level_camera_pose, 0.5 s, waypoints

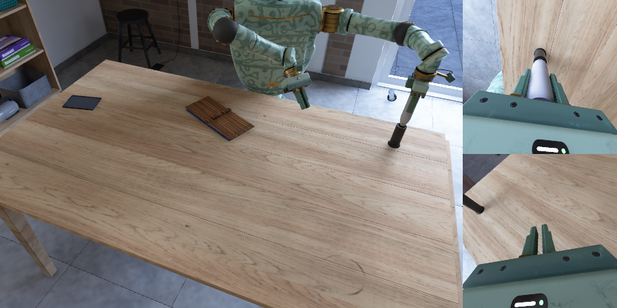R 295 805 1149, 35 64 -68, -89 0 -46, 10. L 671 759 1082, -1 100 0, -42 0 -91, 36. Base. Camera 948, 0 68 73, 100 -1 0
R574701537535564432411500454010 L668690520499600500458500409036 B500500500

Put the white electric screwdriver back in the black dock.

R574701537536564432411500454010 L668690520500600500458500409026
